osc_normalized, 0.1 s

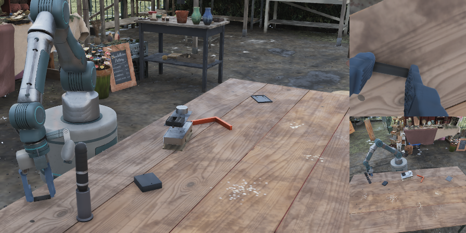R 319 -488 38, 12 9 -99, 63 77 15, 47. Base. Camera 1200 -1309 703, -45 82 -34, 87 49 1

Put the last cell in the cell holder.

[0.020, 0.101, 0.039, 0.020, 0.007, 0.020, 0.15, 0.000, 0.000, 0.000]
